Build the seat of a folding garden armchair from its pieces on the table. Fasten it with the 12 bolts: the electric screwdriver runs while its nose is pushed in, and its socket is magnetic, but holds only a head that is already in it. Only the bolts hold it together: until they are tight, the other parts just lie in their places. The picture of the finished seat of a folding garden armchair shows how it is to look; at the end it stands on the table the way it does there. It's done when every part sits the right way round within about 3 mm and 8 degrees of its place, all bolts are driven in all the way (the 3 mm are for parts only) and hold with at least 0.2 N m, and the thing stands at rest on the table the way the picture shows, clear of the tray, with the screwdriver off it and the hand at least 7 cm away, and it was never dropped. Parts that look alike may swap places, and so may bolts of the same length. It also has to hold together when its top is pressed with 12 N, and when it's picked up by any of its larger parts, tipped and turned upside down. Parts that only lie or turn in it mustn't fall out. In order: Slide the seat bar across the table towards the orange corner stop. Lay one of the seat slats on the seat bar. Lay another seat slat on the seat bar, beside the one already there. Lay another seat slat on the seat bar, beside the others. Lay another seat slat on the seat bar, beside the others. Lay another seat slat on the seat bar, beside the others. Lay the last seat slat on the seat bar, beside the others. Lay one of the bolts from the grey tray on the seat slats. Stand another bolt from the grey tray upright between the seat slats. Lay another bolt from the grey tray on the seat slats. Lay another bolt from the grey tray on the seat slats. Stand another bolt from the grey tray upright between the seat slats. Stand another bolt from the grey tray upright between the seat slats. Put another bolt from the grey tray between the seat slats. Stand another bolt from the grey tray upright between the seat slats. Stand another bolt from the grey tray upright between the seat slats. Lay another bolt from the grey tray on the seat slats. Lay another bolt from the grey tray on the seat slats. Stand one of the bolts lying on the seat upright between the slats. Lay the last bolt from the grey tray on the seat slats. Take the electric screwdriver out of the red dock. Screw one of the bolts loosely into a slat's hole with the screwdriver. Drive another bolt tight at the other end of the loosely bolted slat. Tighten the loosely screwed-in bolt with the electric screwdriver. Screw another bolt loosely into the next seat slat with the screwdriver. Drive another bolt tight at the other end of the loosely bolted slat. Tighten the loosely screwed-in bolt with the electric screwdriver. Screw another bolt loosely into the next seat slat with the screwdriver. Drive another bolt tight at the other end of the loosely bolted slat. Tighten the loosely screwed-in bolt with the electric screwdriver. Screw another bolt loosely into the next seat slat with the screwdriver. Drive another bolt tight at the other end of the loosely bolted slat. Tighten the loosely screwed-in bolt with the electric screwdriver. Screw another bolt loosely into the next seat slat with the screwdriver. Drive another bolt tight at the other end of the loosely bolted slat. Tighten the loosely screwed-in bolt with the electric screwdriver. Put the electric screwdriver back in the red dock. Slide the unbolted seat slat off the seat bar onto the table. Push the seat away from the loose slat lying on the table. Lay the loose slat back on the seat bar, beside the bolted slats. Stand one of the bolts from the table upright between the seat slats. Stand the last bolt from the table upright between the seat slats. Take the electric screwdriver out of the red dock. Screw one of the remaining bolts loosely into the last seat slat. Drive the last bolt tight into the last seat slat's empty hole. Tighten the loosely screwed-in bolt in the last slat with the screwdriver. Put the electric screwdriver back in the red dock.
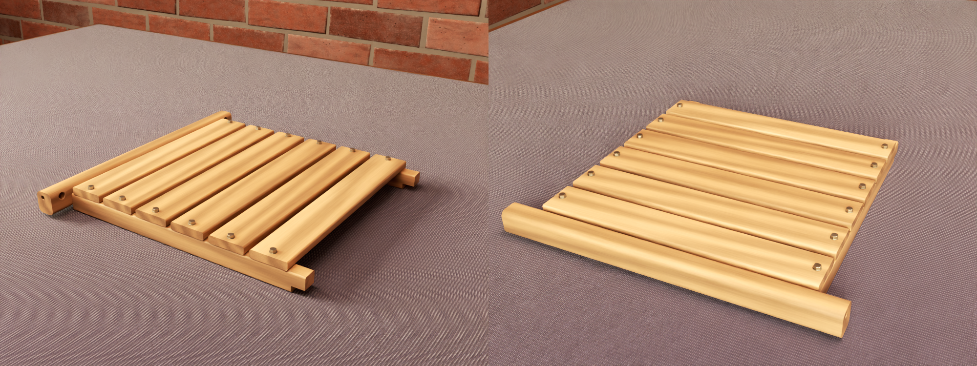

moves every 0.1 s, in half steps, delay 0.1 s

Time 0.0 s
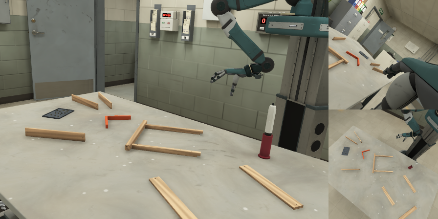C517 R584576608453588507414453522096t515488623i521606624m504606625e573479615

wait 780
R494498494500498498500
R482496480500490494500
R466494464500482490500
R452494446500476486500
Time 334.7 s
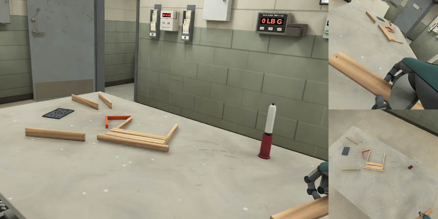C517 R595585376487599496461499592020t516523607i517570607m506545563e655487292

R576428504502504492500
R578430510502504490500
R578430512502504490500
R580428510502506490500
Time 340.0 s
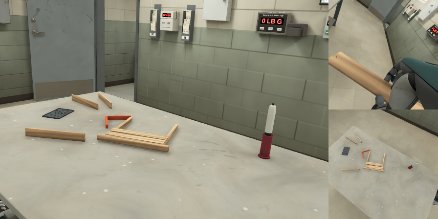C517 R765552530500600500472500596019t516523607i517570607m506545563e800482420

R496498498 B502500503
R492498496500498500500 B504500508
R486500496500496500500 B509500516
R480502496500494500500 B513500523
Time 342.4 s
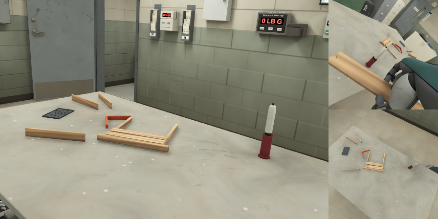C517 R688552512500600500401500514019t516523607i517570607m506545563e804482497

R500498504500502500500 B548504582
R500498506 B547504580
R500500508500502500500 B545504575
R500500512500502500500 B543504571
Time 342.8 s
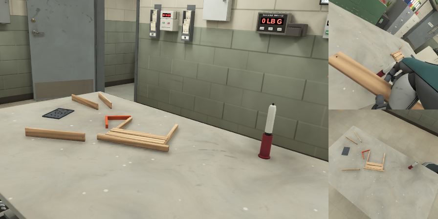C517 R678552503500600500400500491019t516523607i517570607m506545563e794482515

R498500514500504500500 B540503567
R498500516500504500500 B537503562
R496500520500504500500 B534503557
R496500520500504500500 B530502551
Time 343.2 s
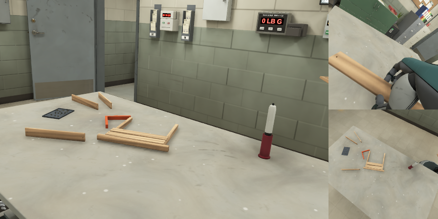C517 R670552495500600500403500474019t516523607i517570607m506545563e782482527

R494498522500506500500 B527502544
R494498524500506500500 B524502539
R494500524500506500500 B520502533
R494500526500506500500 B516501525
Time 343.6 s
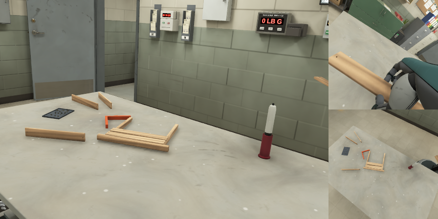C517 R665552491501600500406500466019t516524607i517570607m506545563e773482534

R494498526500506500500 B511501518
R492498528500506500500 B507501513
R492500526500506500500
R494500524502506500500 B503501504
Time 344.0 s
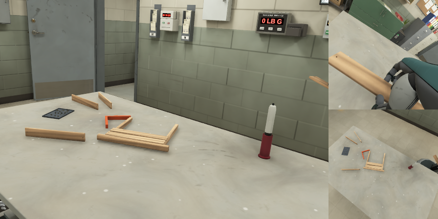C517 R662552494501600500406501466019t516524607i517570607m506545563e769482537

R494500520 B505501502
R496500514500502500500 B510501501
R496500510500502500500 B514501499
R498498510500502500500 B519501498
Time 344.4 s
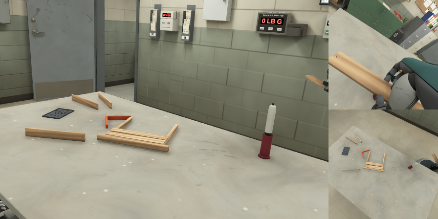C517 R658552498501600500406501467019t516524607i517570607m506545563e766482539

R496500510500502500500 B524501496
R498500508 B529501495
R496500508500502500500 B533500492
R498500510 B536500491
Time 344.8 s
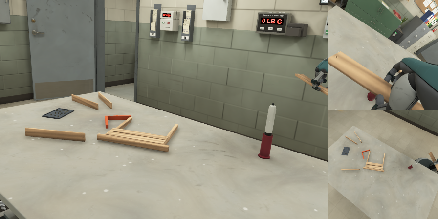C517 R651552504501600500406501467019t516524607i517570607m506545563e760482544

R498500508500502500500 B541500491
R500500504 B545500492
B549499491
R500500502 B552499491
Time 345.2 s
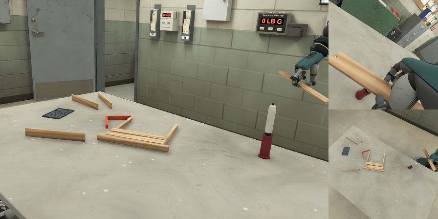C517 R635552518501600500405501469019t516524607i517570607m506545563e743482558

B556499493
R502500500 B559499495
R502498496 B562498495
R502498498500498500500 B565498496
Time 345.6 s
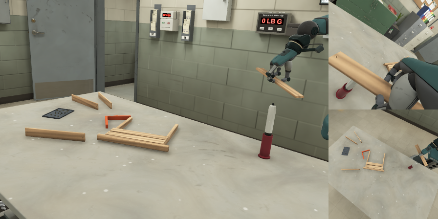C517 R619552532501600500405501469019t516524607i517570607m506545563e729482569

R502500496 B568498498
R502500496 B570498500
R502500494 B572499501
R502498494500498500500 B574499503
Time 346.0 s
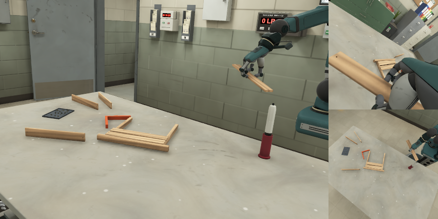C517 R594552552501600500405501469019t516524607i517570607m506545563e703482592

R500500494 B575499502
R500500498 B576499501
B578499503
R500500500 B579499503
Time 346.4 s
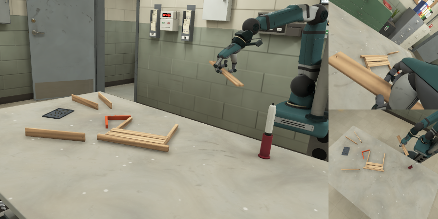C517 R573552569501600501405501468019t516524607i517570607m506545563e684482607

B579499503
B579500503
R500498498 B580500503
B579500502
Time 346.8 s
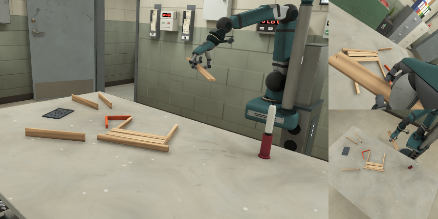C517 R548552589501600500405501467019t516524607i517570607m506545563e659482627

R500500502 B578500501
B577500501
B577500500
R498500502 B575500500
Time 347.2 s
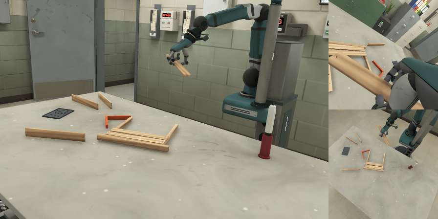C517 R523552610501600500405501467019t516524607i517570607m506545563e634482648

B573500501
B571500501
R502498498 B569500501
B567500500
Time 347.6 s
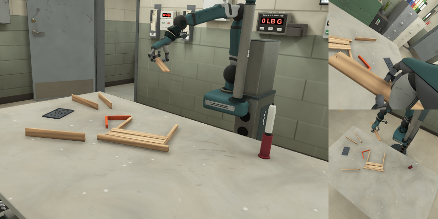C517 R499552629501600501406501467019t516524607i517570607m506545563e610482667

R500498500 B564500500
B561500501
B558500501
R502500500 B555500500
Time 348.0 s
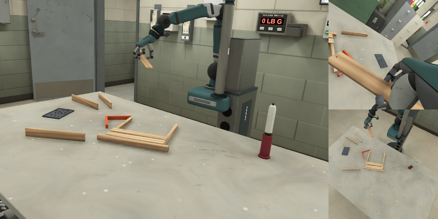C517 R476552647501600500406501467019t516524607i517570607m506545563e584482688

B552500500
B547500500
B544500501
B540500500
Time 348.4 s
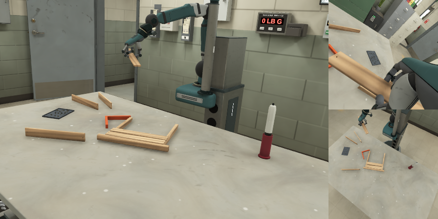C517 R461552660501600501406501467019t516524607i517570607m506545563e569482701

B536500500
B531500500
B527500501
B522500500
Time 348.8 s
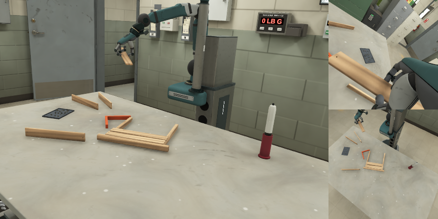C517 R451552668501600501406501467019t516524607i517570607m506545563e560482708

B518500500
B513500500
B509500500
hold
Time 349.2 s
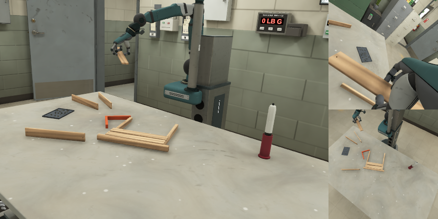C517 R446552672501600500406501467019t516524607i517570607m506545563e553482713

B502500502
R502500494 B502500510
R504500484500496500500 B503500520
R508500472500492500500 B504500530
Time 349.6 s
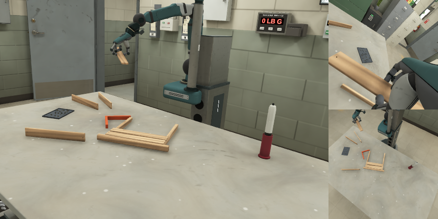C517 R446552670501600500406501465019t516524607i517570607m506545563e553482713

R514498464500492500500 B506500538
R514500464498492500500 B508500547
R514500466500492500500 B509500555
R518500466500492500500 B510500563
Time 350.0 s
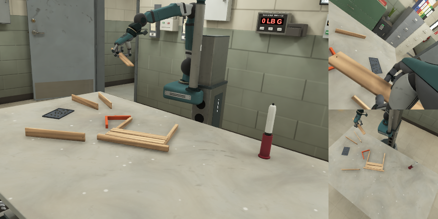C517 R451552651500600500414500449019t516524607i517570607m506545563e549482713

R518500470500492500500 B511500569
R518500474500492500500 B512500575
R516500478500494500500 B513501579
R518500482498496500500 B514501583
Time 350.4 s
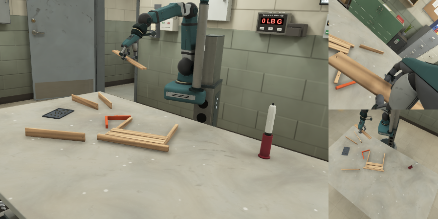C517 R467552624500600501432501426019t516524607i517570607m506545563e543482711

R514498486498496500500 B514501585
R512498490 B514501587
R510500492500496500500 B514501587
B514501587
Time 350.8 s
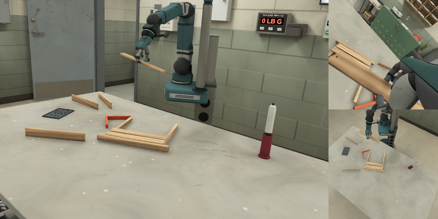C517 R485552605500600500451500413019t516524607i517570607m506545563e538482708

B514501586
R500498500 B513501583
R494498502500502500500 B513501578
R488500504500504500500 B512501573
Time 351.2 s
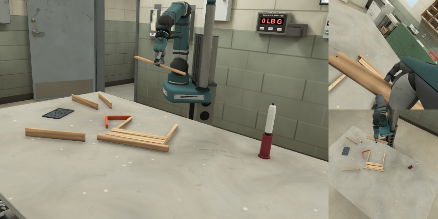C517 R506552592500600500474500403019t516524607i517570607m506545563e533482704

R482500506500504500500t502511496 B511501567
R480500506500506500500 B510500561
R476498508500506500500 B509500553
R470500506500506500500 B508500545
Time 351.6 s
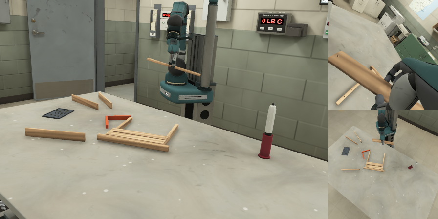C517 R521552585500600500489500401019t517524607i517570607m506545563e530482701

R470500506500508500500 B506500537
R466500506500508500500 B504500527
R462498506500508500500 B503500518
R460498506500508500500
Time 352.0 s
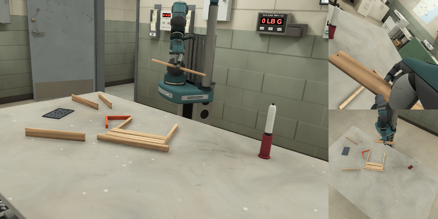C517 R525552584500600500494500400019t517524607i517570607m506545563e529482699

R460500506500510500500
R466500506500508500500
R476500506
R486500502500502502500t500510496
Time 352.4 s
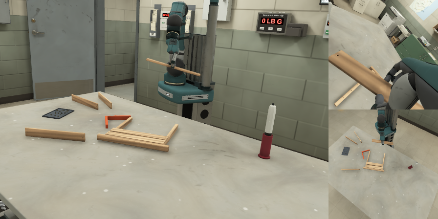C517 R519552584500600500488500401019t517524607i517570607m506545563e528482699

hold
hold
hold
hold
hold
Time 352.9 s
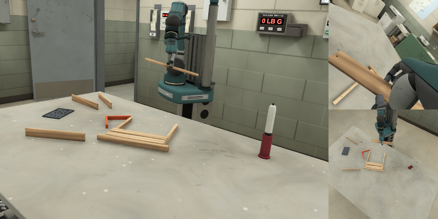C517 R517552584500600500488500401019t517524606i517570607m506545563e528482699

R500498500500500500500
R500500500
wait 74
Rt500510496
hold
hold
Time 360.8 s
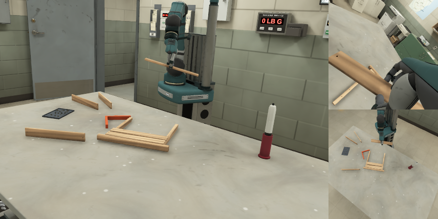C517 R517552584500600500488500401019t516524606i517570607m506545563e528482699

hold
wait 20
R498500500
R492514492500502500500t501510496
R484530482500504500500
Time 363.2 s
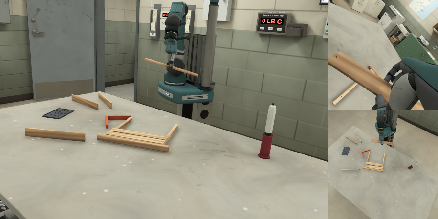C517 R517553584500600500488500401019t516524606i517570607m506545563e528482699

R472552474500506500500
R464564472500506500500
R460572470500506500500
R460574466500506500500
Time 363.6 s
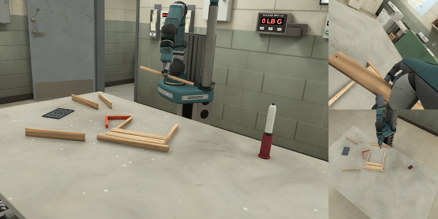C517 R511564579500600501484501401019t516524606i517570607m506545563e527483692

R458576464498506500500
R454578464498508502500
R454578464
R456576460500506500500
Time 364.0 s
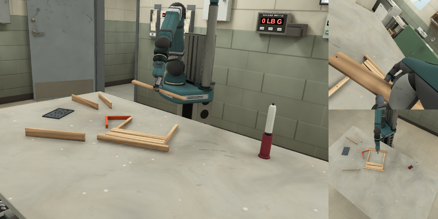C517 R502582570499600501479501402019t516524606i517570607m506545563e522487674

R456574460500506500500
R454572462498506500500
R458568468498506502500
R464562470
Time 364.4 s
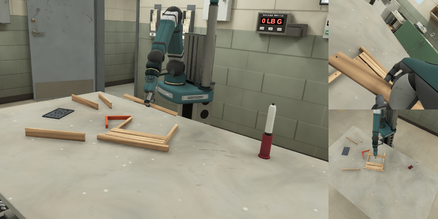C517 R494595563499600501475501403019t516524606i517570607m506545563e518492663

R474550478498504500500
R482534486
R490516494
R496506498
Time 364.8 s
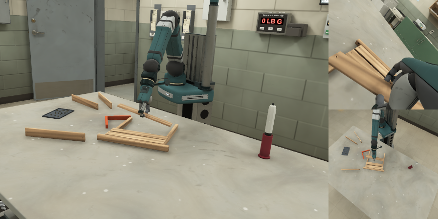C517 R489604559499600501472501404019t516524606i517570607m506545563e514497654

hold
hold
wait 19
Rt502510496
hold
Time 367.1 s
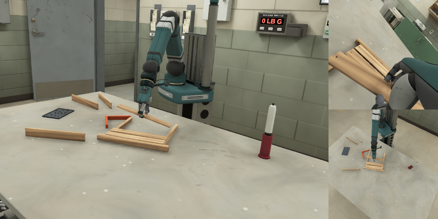C517 R489605559499600500473500404019t516524606i517570607m506545563e514498654

hold
hold
Rt500510496
hold
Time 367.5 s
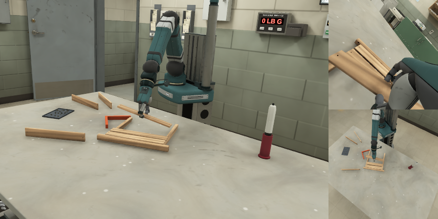C517 R489605559499600500472500404019t517524606i517570607m506545563e514498654

hold
hold
hold
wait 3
R500508500
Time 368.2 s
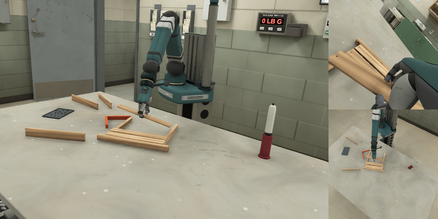C517 R489605559499600500473500404019t517524606i517570607m506545563e514498654

R504528502
R506546504500498500500
R504550504
R500546504500500500500
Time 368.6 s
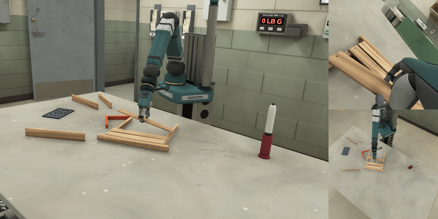C517 R490611559499600501473500404019t517524606i517570607m506545563e514500652

R496542506
R496536506
R496526502
R498516500
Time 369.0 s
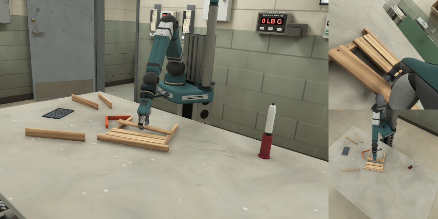C517 R489620560499600501473501404019t517524606i517570607m506545563e512504647

hold
hold
hold
Rt501510497i502491497
R498500500500500500500
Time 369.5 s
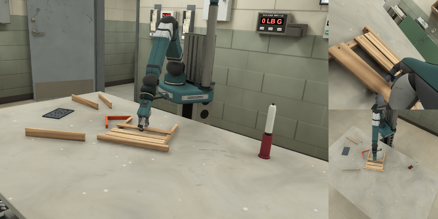C517 R490621560499600501473500404019t517524606i517570607m506545563e512504646

Rt501506498i501495498
Rt500501500i500499500
R500500502t499498500i499502500
Rt499496500i499503500
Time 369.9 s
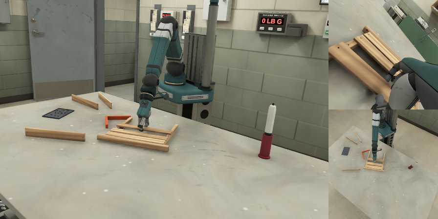C517 R489621560499600501473500404020t517523607i517571608m506545563e512504646

hold
Rt500498500m500500501
R498498500t500497500i500503500m500499505
R500496500m500500506
R500494500m500500506
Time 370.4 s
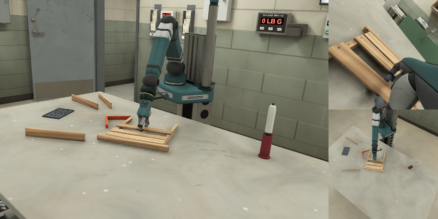C517 R489621560499600501473500404025t516519606i516574607m506544564e512504646

Rm500500506
Rm500499505
hold
Rm500500502
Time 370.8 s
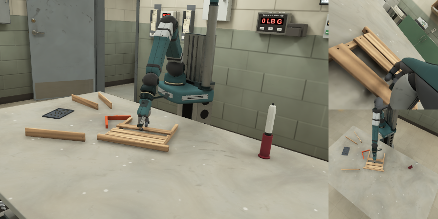C517 R489620560499600501473500404028t516518606i516576607m506544572e512504647

hold
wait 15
R506498502488500502500
R512496502474500506500
R518494502466498508500
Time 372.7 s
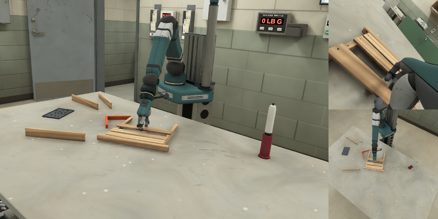C517 R490620560498600498473498404028t516518606i516576607m506544574e512504647

R524496500466498508500
R542496494476494504500
R566496486490488502500
R582500480498484500500
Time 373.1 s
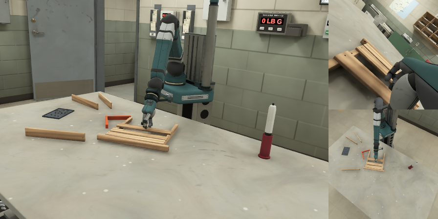C517 R495619559494597476475476406028t516518606i516576607m506544574e514503648

R586504478500482500500
R574504476500484500500
R556500472500488500500
R530500472
